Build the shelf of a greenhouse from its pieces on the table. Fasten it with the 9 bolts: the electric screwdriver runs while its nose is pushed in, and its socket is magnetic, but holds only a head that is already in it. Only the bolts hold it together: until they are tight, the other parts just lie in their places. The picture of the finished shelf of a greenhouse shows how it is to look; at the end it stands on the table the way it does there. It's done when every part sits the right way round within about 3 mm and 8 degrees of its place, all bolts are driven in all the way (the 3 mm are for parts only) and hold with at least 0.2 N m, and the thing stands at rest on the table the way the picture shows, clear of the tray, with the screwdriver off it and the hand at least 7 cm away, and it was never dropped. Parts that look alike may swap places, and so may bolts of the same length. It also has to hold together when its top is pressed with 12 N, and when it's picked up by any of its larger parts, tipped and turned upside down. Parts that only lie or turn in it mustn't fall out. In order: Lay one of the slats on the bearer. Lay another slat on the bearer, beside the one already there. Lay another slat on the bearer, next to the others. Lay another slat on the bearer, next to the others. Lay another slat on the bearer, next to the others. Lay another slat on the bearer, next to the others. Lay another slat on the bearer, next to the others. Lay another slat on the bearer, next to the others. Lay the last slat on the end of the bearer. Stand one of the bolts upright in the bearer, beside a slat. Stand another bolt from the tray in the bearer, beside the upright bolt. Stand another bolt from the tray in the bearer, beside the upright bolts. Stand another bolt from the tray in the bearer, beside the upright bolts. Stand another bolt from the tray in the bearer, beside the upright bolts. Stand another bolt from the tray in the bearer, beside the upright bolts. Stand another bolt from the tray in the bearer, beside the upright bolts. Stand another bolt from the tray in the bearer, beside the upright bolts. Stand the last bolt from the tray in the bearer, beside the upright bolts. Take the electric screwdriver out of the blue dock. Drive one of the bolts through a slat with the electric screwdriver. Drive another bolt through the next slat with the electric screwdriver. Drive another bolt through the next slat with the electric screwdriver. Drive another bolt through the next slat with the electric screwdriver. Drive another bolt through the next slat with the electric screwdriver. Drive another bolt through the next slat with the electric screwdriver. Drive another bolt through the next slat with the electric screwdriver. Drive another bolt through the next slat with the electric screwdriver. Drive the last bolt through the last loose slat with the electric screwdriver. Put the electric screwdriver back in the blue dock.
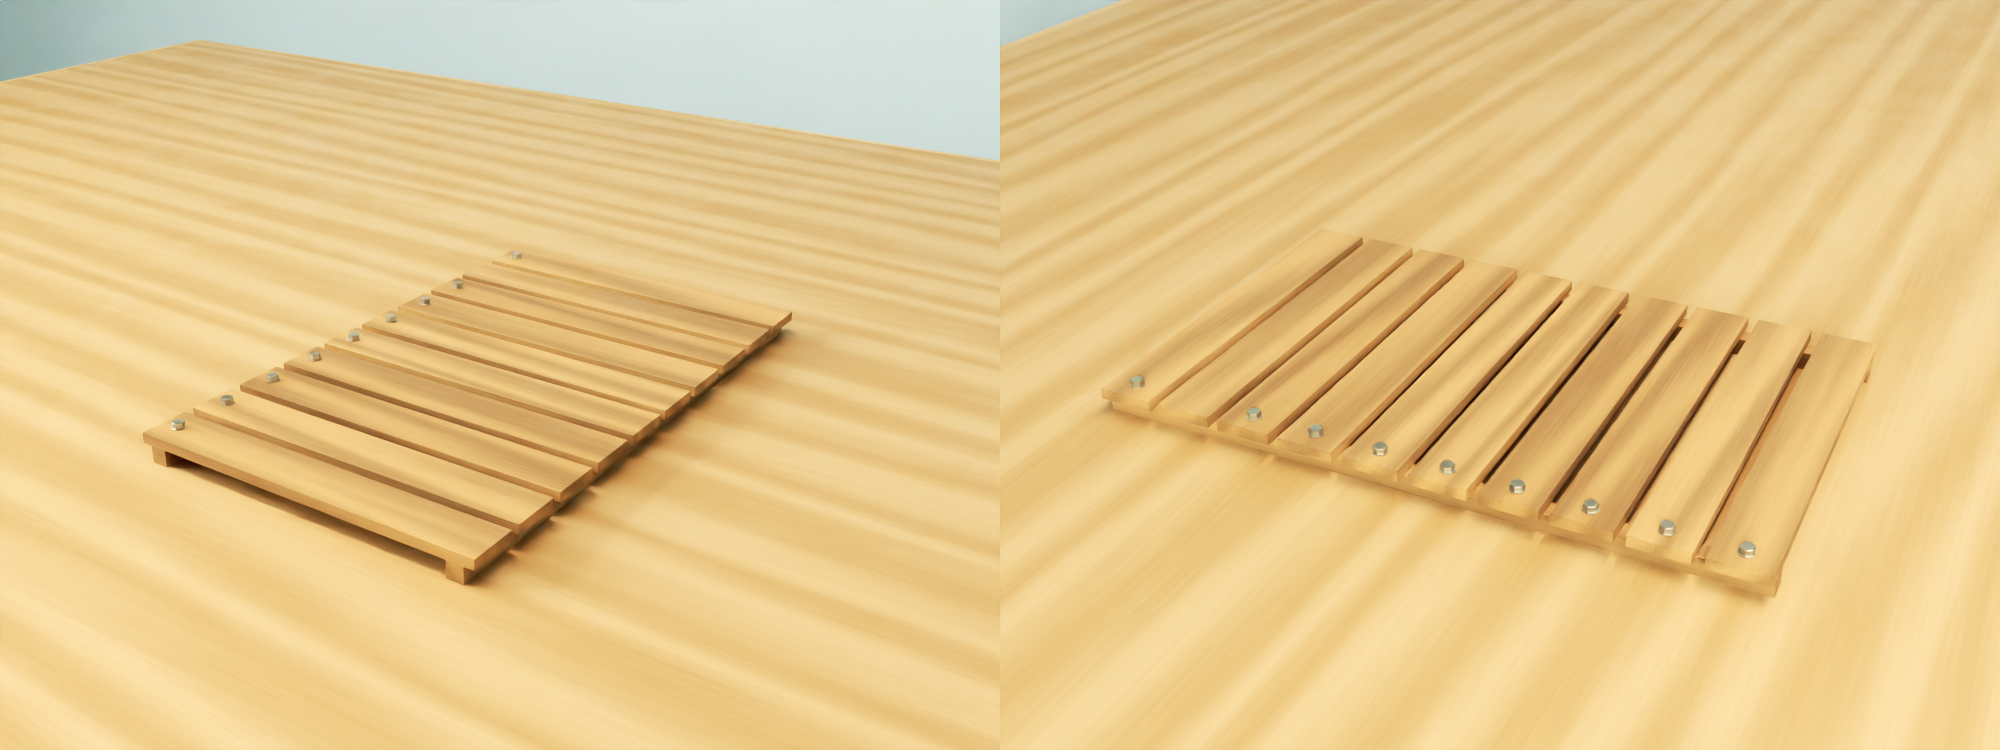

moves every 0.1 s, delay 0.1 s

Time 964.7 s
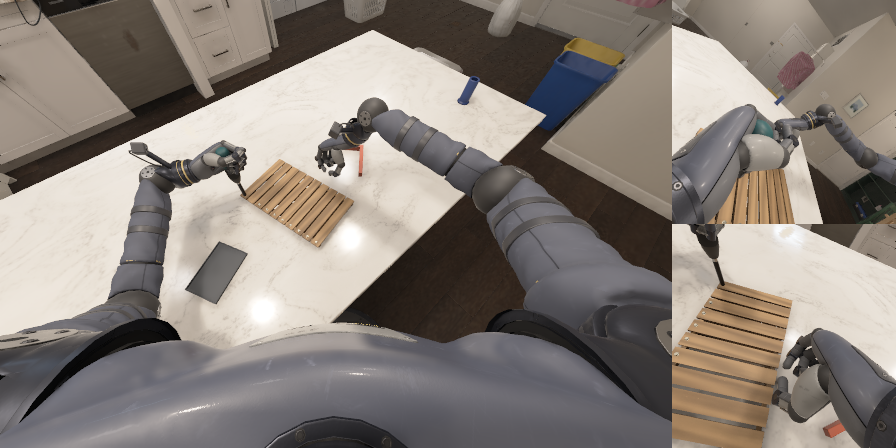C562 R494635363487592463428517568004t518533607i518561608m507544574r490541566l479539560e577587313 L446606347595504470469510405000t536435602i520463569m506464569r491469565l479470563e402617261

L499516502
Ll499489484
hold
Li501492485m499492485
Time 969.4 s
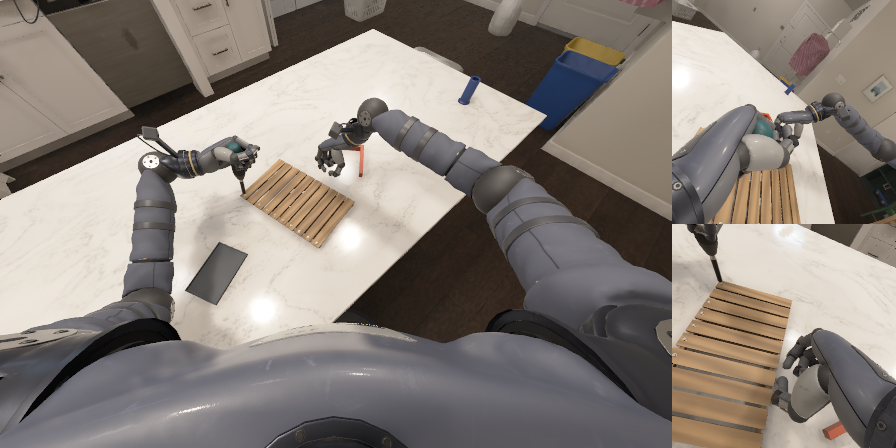C562 R494635362487592462428518568004t518533607i518561608m507544574r490541566l479539560e578587312 L453604346594516470469503405000t536435602i520463569m505464569r491469565l478471563e408620261

L487489501499501489500
L492492500500500493500
L496495499500500496500
L498498499
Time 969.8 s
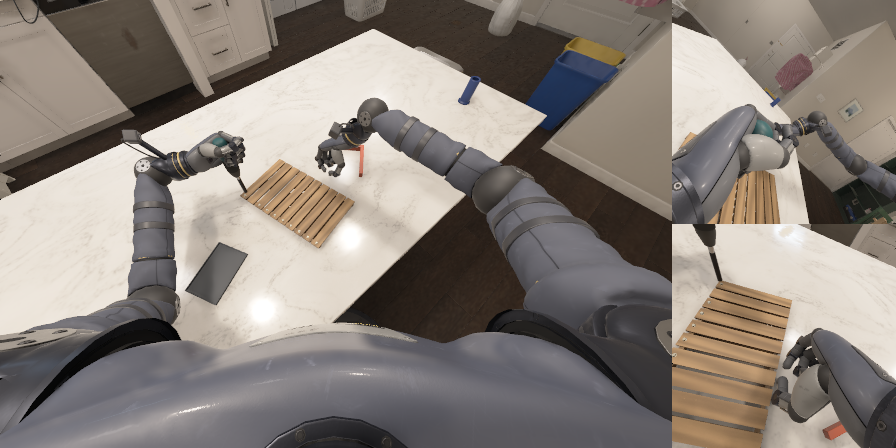C562 R494635362487592462428518568004t518533607i518561608m506544574r490541566l479539560e578587311 L447598347595497469469508405000t536435602i520463569m505464569r491469565l478471563e410620263

hold
hold
hold
hold
Lm501492485
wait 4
Lm500491486r499489490
hold
hold
hold
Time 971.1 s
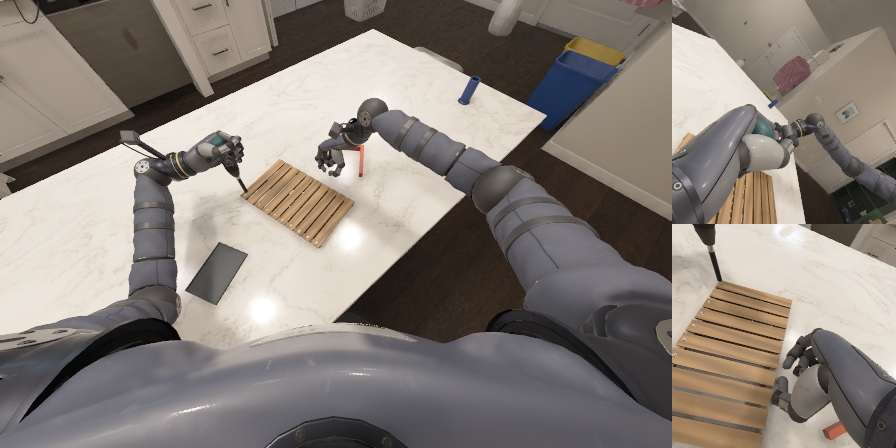C562 R494635362487592462428518568004t518533607i518561608m506544574r490541566l479539560e578587312 L447598347595496469469508405000t536435602i520463569m505464569r491469565l479471563e410620263

hold
hold
hold
Lm499491486r499489489
hold
hold
hold
Ll500488484
hold
hold
hold
Lm500491486
hold
hold
hold
hold
hold
Ll499489484
hold
hold
hold
hold
hold
hold
Lm501491486
hold
hold
hold
hold
Lm500491486
hold
hold
hold
hold
hold
Lm499491486
hold
hold
hold
hold
hold
hold
hold
Lm500491486
hold
hold
hold
hold
Ll500489483
hold
Lr499489488
hold
hold
hold
hold
hold
hold
Lr498489489l499489484
Lm501491486
hold
Lr499489489
hold
Lm500491486
hold
hold
hold
hold
hold
Ll500488484
hold
hold
Lm499491486
hold
Lr499489490
hold
hold
hold
Lm500491486
hold
hold
hold
hold
hold
Lr499489489l499489484
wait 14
Lm501491486
hold
hold
hold
hold
Lm500491486
Ll500488485
hold
hold
hold
Ll499489484
Lm499491486
hold
hold
hold
hold
Lr498489489
hold
hold
hold
Lm500491486r499489489
hold
hold
hold
R501499499 L500498500
R505497498501501500500 L499496501501498501500
R512493497502504500500 L497492502501495501500
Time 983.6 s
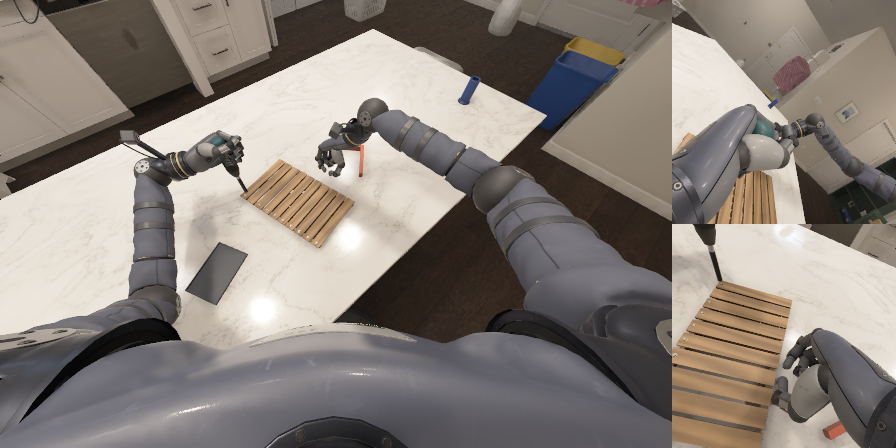C562 R494635362487592462429518568004t518533607i518561608m506544574r490541566l479539560e578587311 L447598347595496469469508405000t536435602i520463569m505464569r491469565l478470563e410620263

R522488494502507499500 L493485503500491501500
R531482491503509498500 L490479505500488501500
R541475488505512498500 L487474507500485500500
R547471486506515497500 L485471508501482500500m501491486
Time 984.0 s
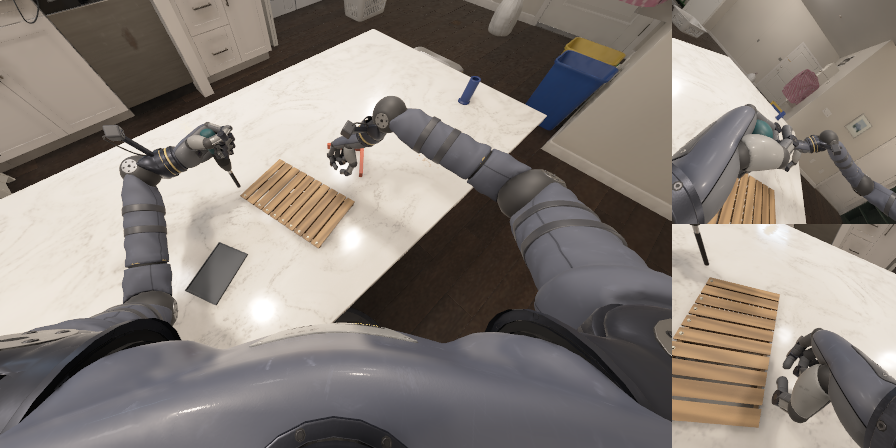C562 R504629360485594468437516576004t518533607i518561608m507544574r490541566l479539560e588586308 L443591349598497483483508402000t536435602i520463569m505464569r491469565l478470563e409621260

R547471486505515497500 L485469508501481501500
R544472487504514497500 L486469508501482501500r499489489
R544473489504514496500 L488474507500484500500
R545474489504514495500 L491480506500487500500
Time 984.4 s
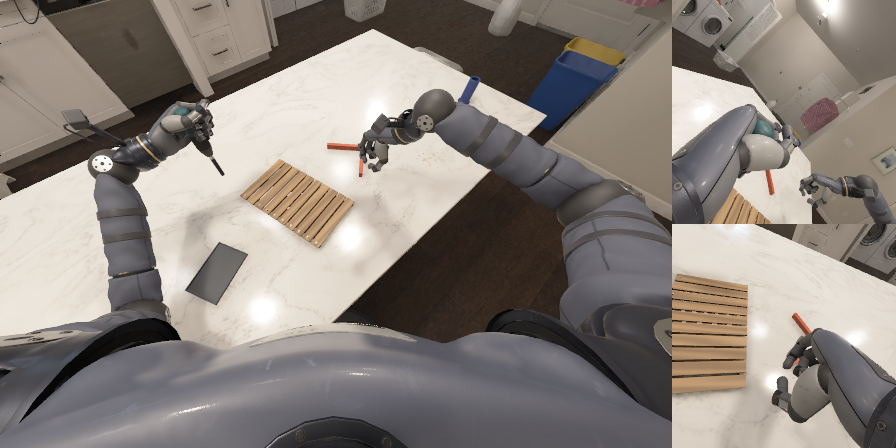C562 R526616354483597481458511590004t518533607i518561608m507544574r490541566l479539560e611578296 L436578355599497512512509401000t536435602i520463569m506464569r491469565l479470563e406621256

R545474489504514495500e531478476 L494486504500492500500
R545473488504514496500 L497491502500495500500m500491487
R544471488504514495500
R543471488503514495500 L500499500
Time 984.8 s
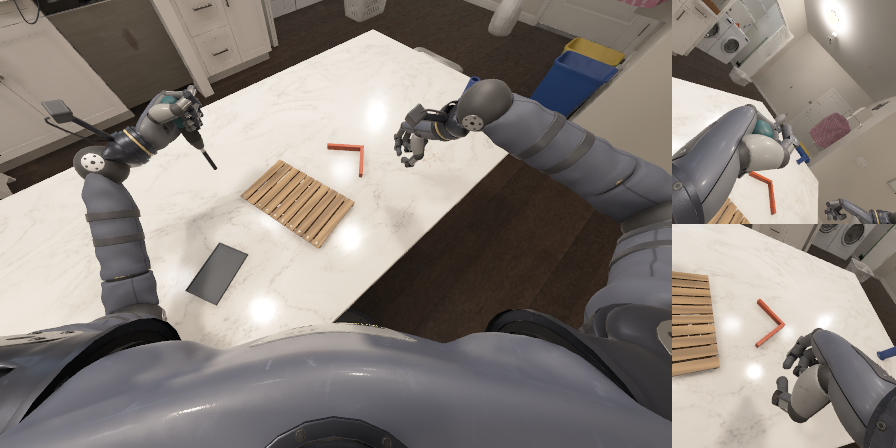C562 R546605350487599491479506598004t518533607i518561608m506544574r490541566l479539560e623570285 L434574356598497520521509403000t536435602i520463569m506464569r491469565l479470563e405620255

R543470488503515495500
R544471487502515494500 Lm499491486
R547471486502515494500
R547472487502514494500
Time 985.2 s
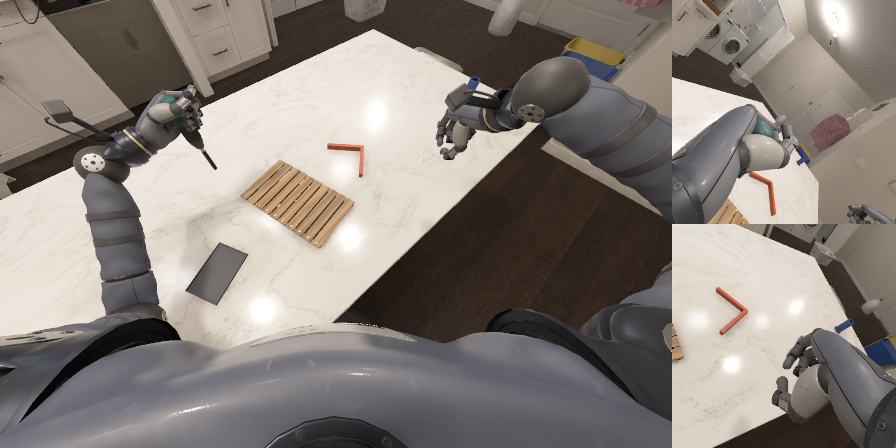C562 R562594345492600497499503600004t518533607i518561608m506544574r490541566l479539560e630564277 L434574356598496520521509403000t536435602i520463569m505464569r491469565l478470563e405620255

R541477490501512494500
R531482493501510495500
R520487495501507497500
R512492497500504498500
